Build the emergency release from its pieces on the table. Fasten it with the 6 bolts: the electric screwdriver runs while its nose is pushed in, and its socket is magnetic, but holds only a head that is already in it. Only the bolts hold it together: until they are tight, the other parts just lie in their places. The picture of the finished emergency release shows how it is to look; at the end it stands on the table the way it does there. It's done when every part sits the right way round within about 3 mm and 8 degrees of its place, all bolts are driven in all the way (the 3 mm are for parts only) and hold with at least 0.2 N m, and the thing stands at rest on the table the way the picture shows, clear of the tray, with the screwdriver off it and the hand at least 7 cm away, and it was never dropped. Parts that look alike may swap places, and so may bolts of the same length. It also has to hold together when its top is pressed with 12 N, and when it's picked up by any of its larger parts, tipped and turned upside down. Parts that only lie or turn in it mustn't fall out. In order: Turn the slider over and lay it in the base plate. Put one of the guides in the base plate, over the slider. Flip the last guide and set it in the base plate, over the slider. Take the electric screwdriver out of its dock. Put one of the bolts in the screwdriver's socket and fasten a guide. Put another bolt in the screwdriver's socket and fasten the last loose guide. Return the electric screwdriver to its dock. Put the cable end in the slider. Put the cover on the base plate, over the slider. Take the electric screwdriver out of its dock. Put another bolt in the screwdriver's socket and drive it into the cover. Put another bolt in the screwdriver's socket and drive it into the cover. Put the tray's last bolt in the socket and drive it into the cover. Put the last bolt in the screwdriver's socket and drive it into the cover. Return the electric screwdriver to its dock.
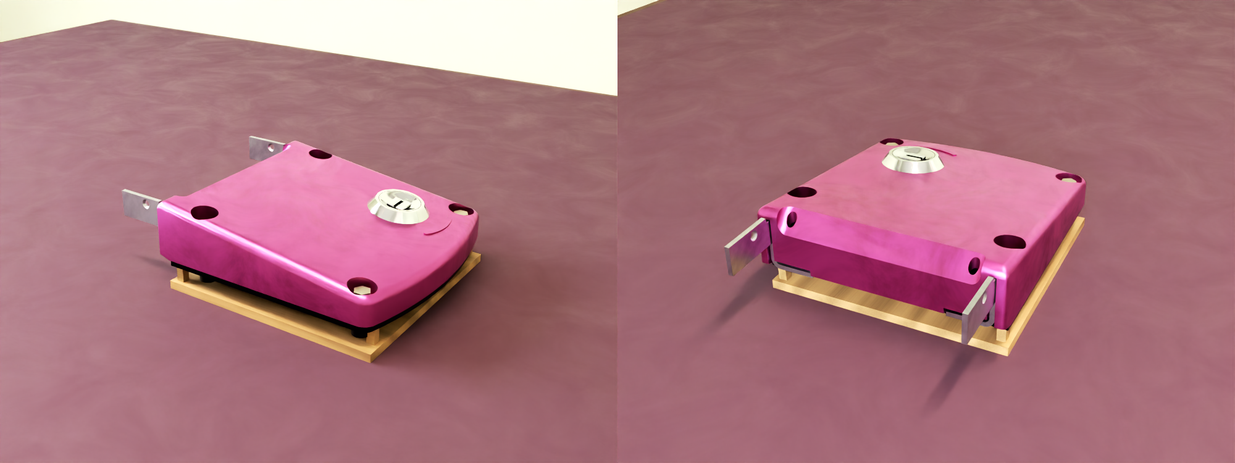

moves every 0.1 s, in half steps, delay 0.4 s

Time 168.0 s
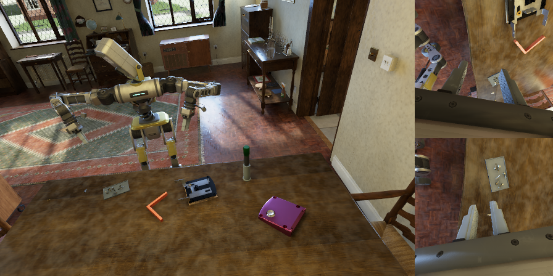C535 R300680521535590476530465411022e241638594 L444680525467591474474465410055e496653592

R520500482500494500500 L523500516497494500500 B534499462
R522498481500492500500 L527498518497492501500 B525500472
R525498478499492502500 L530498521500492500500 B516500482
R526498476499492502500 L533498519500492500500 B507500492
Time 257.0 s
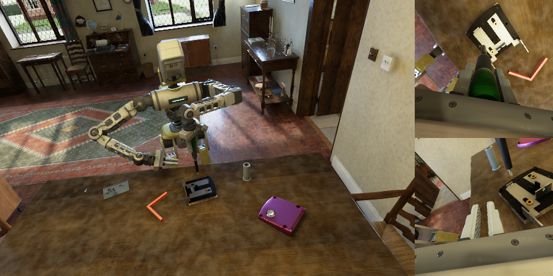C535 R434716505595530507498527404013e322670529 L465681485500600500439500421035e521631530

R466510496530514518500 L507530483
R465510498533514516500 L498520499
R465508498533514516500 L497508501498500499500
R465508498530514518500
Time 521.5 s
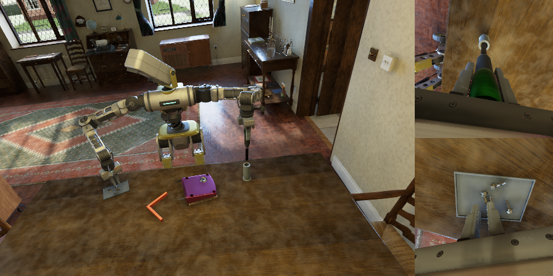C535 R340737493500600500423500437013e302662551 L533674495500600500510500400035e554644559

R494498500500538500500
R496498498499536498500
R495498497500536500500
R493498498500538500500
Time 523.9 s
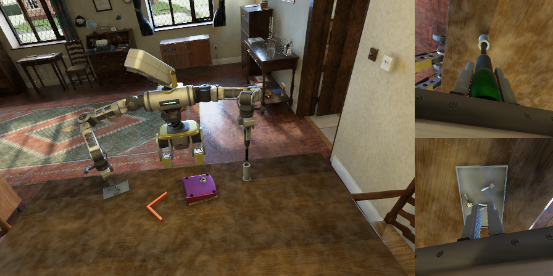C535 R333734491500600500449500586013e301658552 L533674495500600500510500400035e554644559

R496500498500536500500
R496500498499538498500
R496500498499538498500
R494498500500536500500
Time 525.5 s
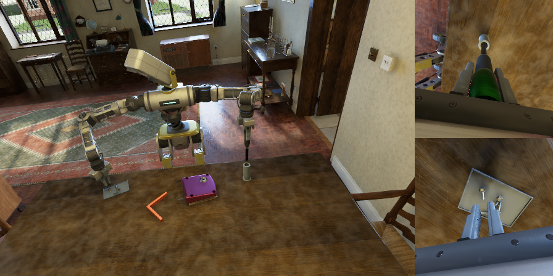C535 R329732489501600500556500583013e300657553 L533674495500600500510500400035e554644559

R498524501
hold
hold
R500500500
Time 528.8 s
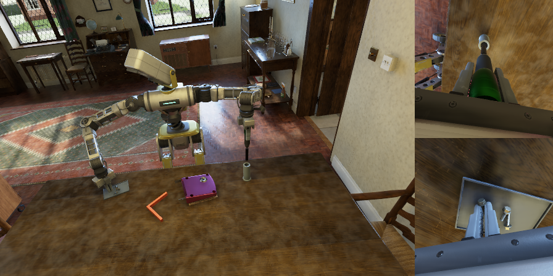C535 R328747490500600500563500577005e302665552 L533674495500600500510500400035e554644559

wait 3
R500492500 L492498499
R498476501 L476498497500498500500
R501462502499496498500 L455494497500496500500
R510460499497490497500 L435490495500494500500e491490474
R520468496493482495500 L420488493499492498500
R530480495491472492500 L407492490500490500500
R536490496489466491500 L401494490500490500500e474486446
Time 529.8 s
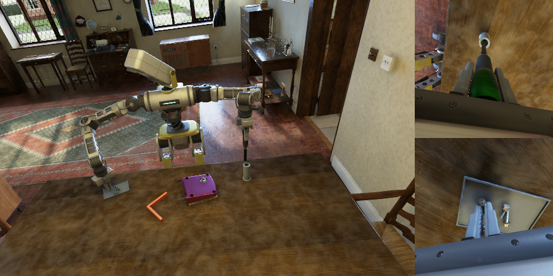C535 R328742490501600499562500578005e301662552 L528674494500600500511500401035e553644557

R539492496487466490500 L400494491500490500500e470476447
R540492497487466490500 L396492492500490500500e465468443
R540492497488464492500 L396490492500490500500e458464441
R537492497488464492500 L396492489500490500500
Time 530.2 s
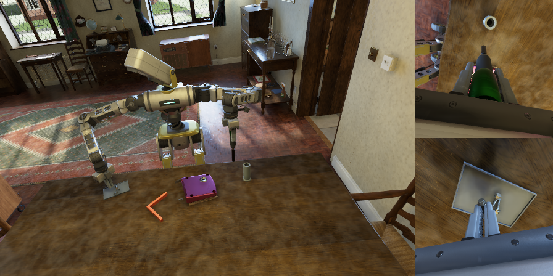C535 R334737489506600494547503588005e300658553 L509673492501600500518500402035e549641547

R538496499487466490500 L397496491500490500500
R537492497487466490500 L396494492500490500500
R540492497487464490500 L397494494500490500500
R540492497488464492500 L398494492500490500500e430478447
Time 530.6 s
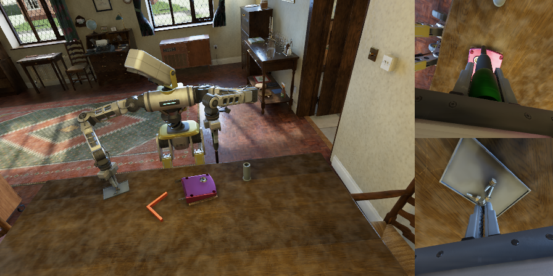C535 R343736488515598487522509597005e300658554 L487671490501600501526500403035e540635534

R538494499488466492500 L398492492500492500500
R537494500487466490500 L398490492500492500500
R537492500487466490500 L397492491500490500500
R538490499485466492500 L401492490498490501500
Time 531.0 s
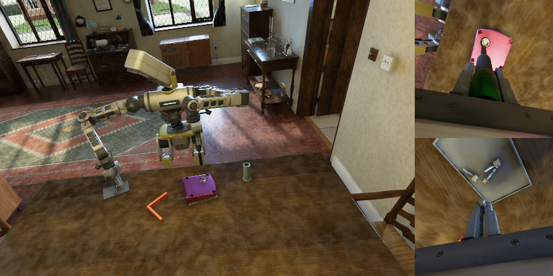C535 R351734488525595483497518598005e300657554 L464671489502600501533501406035e526631521

R540490497484468493500 L411492492498490501500
R538492499482468494500 L427492494500492500500
R536494498482468494500 L448492497500496500500
R536494498480470496500 L469494498
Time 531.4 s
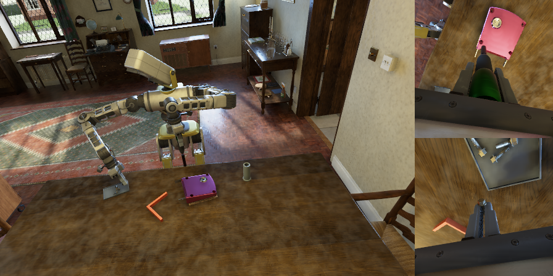C535 R358732487535592481477528593005e300658554 L445669487502600502539501408035e512628514

R538494499476472497500 L489496499498498501500
R540494500473472497500
R540494500473472497500 L500498500
R538492499476472497500
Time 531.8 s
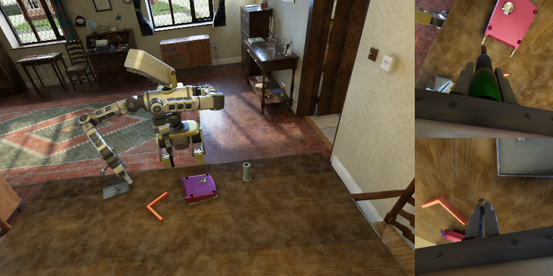C535 R367731487544587478455542579005e301661554 L430668486502600501543501410035e496626509

R537490497475472498500
R537490497473472497500
R538490499473472497500
R538490499473472497500
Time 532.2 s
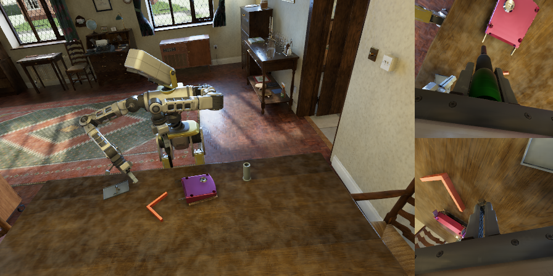C535 R375730487550582472443556561005e301662554 L430668486501600501544500410035e496626509

R537492500475472498500
R537492500476474497500e505514490
R537490497473474497500
R537490497473474497500
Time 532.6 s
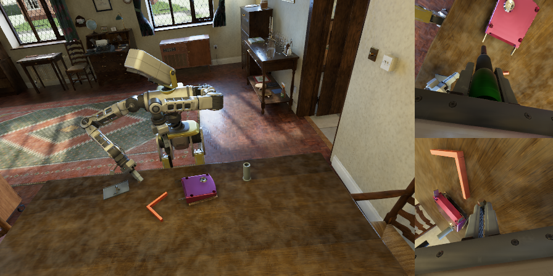C535 R383727486558575468434566535005e302665553 L430668486501600501543500410035e496626509

R537492500473474497500
R534494500472476498500
R534494500470478499500
R534492500469480500500
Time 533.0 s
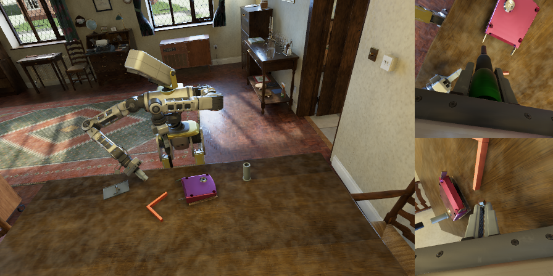C535 R392725486567566467431572505005e304670551 L430668486501600501544500410035e496626509

R538490501467480502500
R538490501467482502500
R538490499466484500500
R537490497466484500500
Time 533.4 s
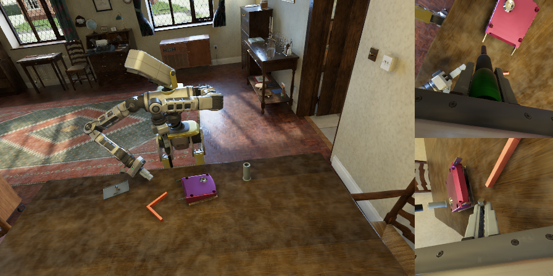C535 R399724486573558465433571477005e306674550 L430668486501600501543500410035e496626509

R536492498466486500500
R536492498464486502500
R536492498464486502500
R536490498466484500500
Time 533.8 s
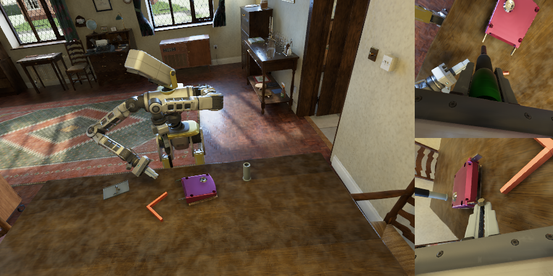C535 R408722486578550461437561452005e308680549 L430668486501600501543500410035e496626509

R537488500466484500500
R537488500464486502500
R537490500464486502500
R537490500465486499500
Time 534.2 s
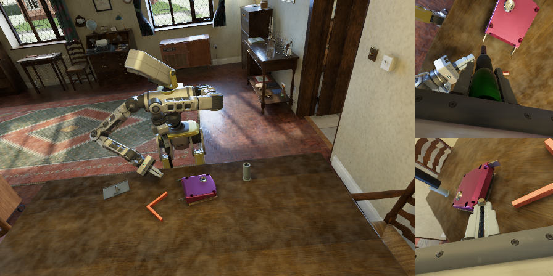C535 R415720485582540458443545431005e312685548 L430668486501600501543500410035e496626509

R535492501466486500500
R533492501466486500500
R530490501467486502500
R523486502474488501500
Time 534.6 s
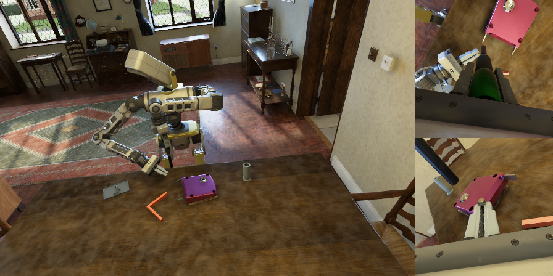C535 R422718485585531458450526417005e314688546 L430668486501600501543500410035e496626509

R513480502487494500500
R504480499496498501500
hold
R500496500
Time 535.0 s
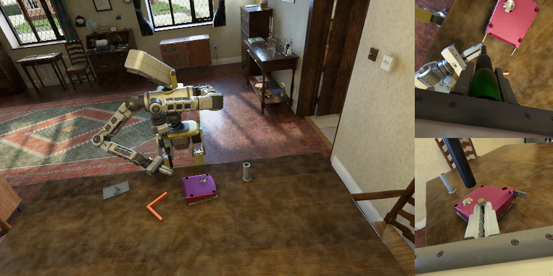C535 R430716485590520461460503408005e318686537 L430668486501600501544500410035e496626509

hold
R500498500
hold
R500500500
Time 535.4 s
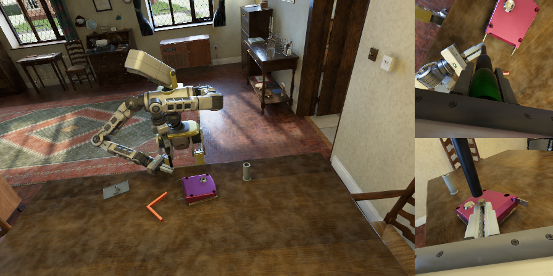C535 R430713485590520462461501408005e318686537 L430668486501600501543500410035e496626509

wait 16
R501494502
R501488502
R503486503
R503488500
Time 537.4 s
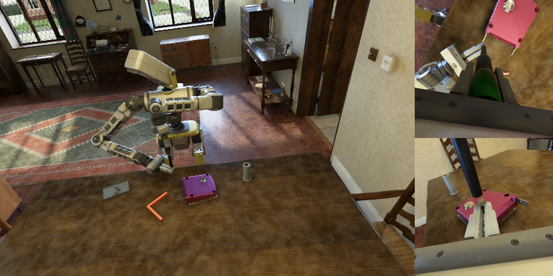C535 R430713485590520462461501408005e317686537 L430668486501600501543500410035e496626509

R503492500
R503494500
R501492502
R500490500
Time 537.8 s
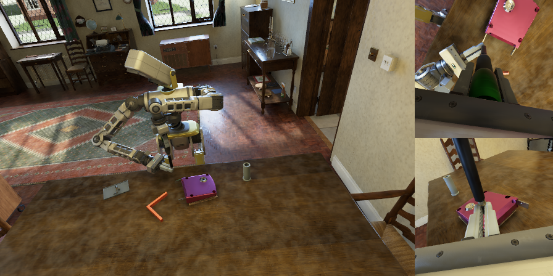C535 R431711485590520462461501408005e317687538 L430668486501600501543500410035e496626509

R500488500 L500502500
R502488499
R502488499
R502488499e499490493
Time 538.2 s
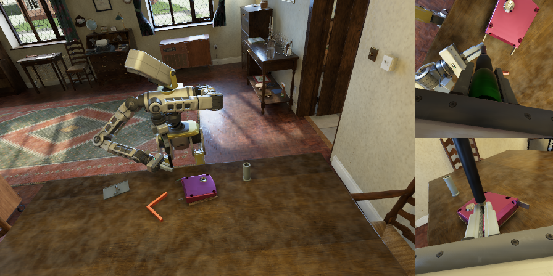C535 R431710485590521462461501408005e318688539 L430667486502600501544500410035e496626509

hold
hold
hold
hold
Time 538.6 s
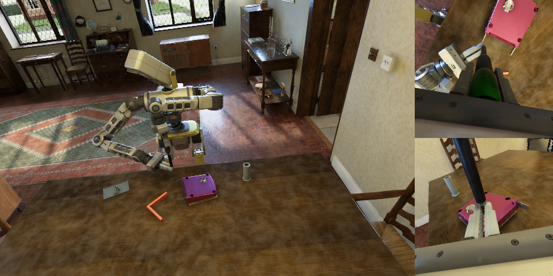C535 R431708485590520462461501408005e318688539 L430667485502600501544500410035e496626510

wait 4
R500500500
R500504500499500498514
R500506500499500498512
hold
hold
hold
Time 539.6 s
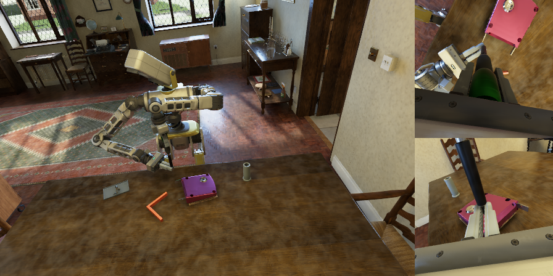C535 R431708485590520462461501408005e317687538 L430667485502600501544500410035e496626509

hold
hold
hold
hold
hold
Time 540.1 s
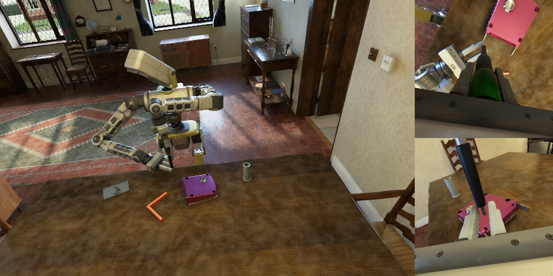C535 R431709485590519462461501408017e318686538 L430668486501600501543500410035e496626509

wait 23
R488498505 L503490500
R474494512500500500503 L509482498
R453492516503502503500 L529492488
R438494519506502510495 L555516479
R430508513513504518500 L577532470
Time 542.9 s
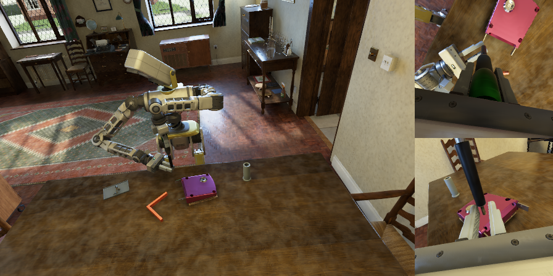C535 R430709485590520462461501408017e317686538 L430667486501600501543500410035e496626509

R432520503518508524500 L585536467
R433528499520508530500 L588534467
R431532499522508531500 L589532468
R429528498522508531500 L590530467
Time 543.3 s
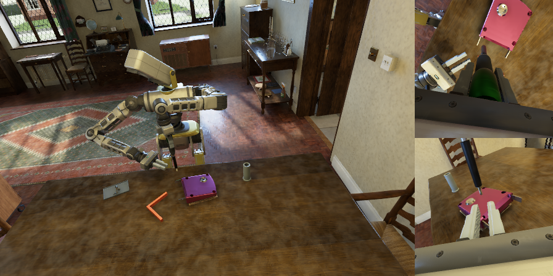C535 R418709489588528461459502409015e308673542 L441670481501600501543500410035e504628511

R429528498522508531500 L589532466e548514522
R428524496519508531500 L586534465
R425524496519510531500 L585536464
R424524497522510531500 L576536469
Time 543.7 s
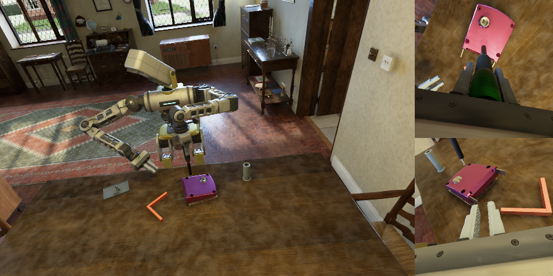C535 R405714488578550462453506412015e304665545 L458677475501600501543500410035e514632514

R424526497522508531500 L566536475
R423528500522508531500 L542532485
R423528500522510531500 L518528493
R423524500522510531500 L502518499
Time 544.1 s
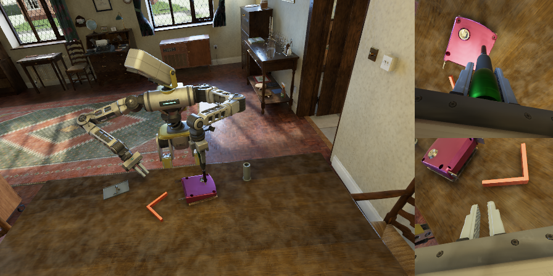C535 R387720488559574467445508417015e301657549 L478686467501600501544501410035e526638520

R425520501522508531500
R426520503520508533500
R423520503520508533500
R423518500520508530500
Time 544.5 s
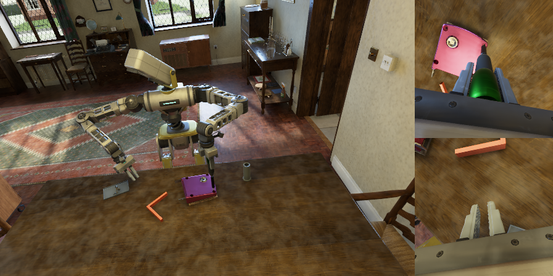C535 R372725488541588476438507422015e301655550 L484692465501600501543500410035e528640521

R423516500520508530500
R439526500518508527500
R459540498513506521500
R477546498
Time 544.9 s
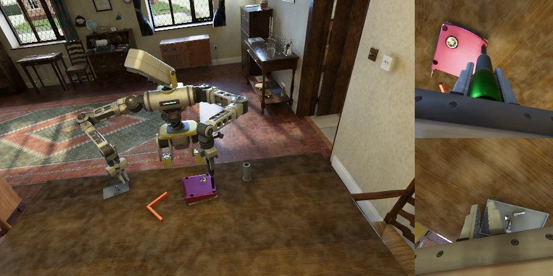C535 R356729488518598489433504426015e301656548 L484692465502600501543500410035e528641521

R490540501501500504500
R498524501 L500498500
R500510500500500500500
R500502500
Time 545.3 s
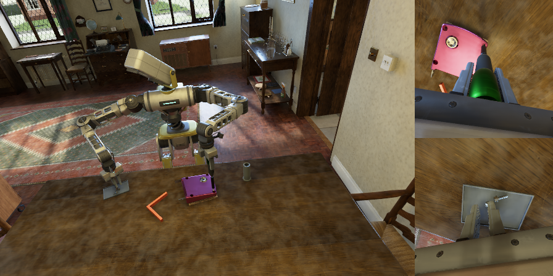C535 R344736488501600500429501430015e303659544 L484692465502600501543500410035e528641521

hold
hold
E505501
E525503
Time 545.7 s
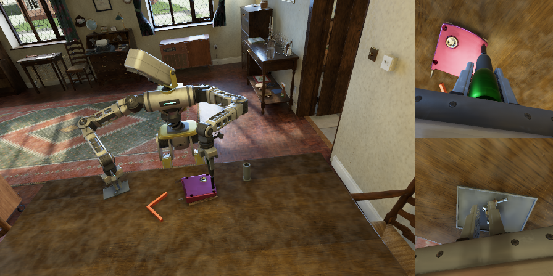C535 R344741488500600500429501430015e304661543 L484692465502600501543500410035e528641521

E556506
E590510
E617513
E630514
E628514
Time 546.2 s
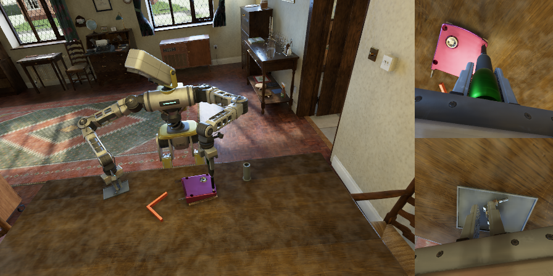C535 R344741488500600500429501430015e304661543 L484692465502600501543500410035e528641521

E610512
E579509
hold
hold
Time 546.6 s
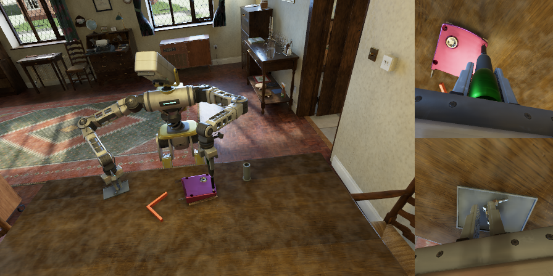C535 R344741488500600500429501430015e304661543 L484692465502600501543500410035e528641521

hold
hold
hold
hold
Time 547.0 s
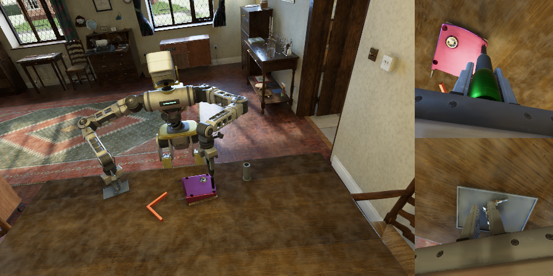C535 R344741488500600500429501430015e304661543 L484692465502600501543500410035e528641521

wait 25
L500508500
L500518498
L500518498
L500512498
L500506500
L500504500
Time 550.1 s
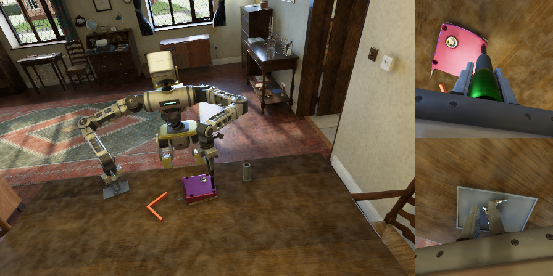C535 R344741488500600500429501430015e304661543 L484693465502600501543500410035e528642521

L502502502
L503504505
L501504504
L499504504
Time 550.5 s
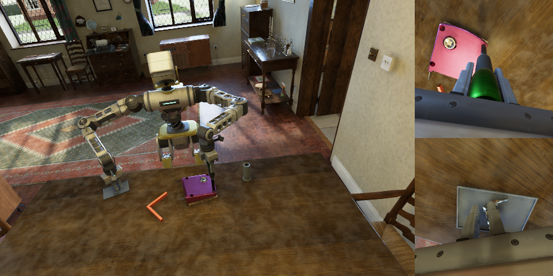C535 R344741488500600500429501430015e304661543 L484696464502600501543500410035e527643520

L500510502502500498500
L500516500
L500516498
hold
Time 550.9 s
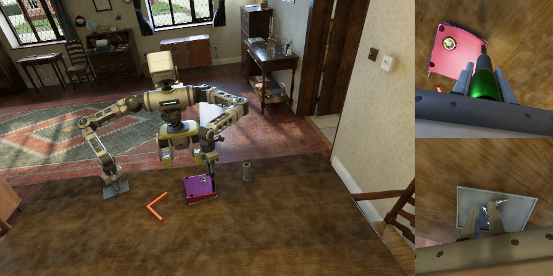C535 R344741488500600500429501430015e304661543 L484697465501600500543500410035e528643521

hold
hold
hold
L500500502
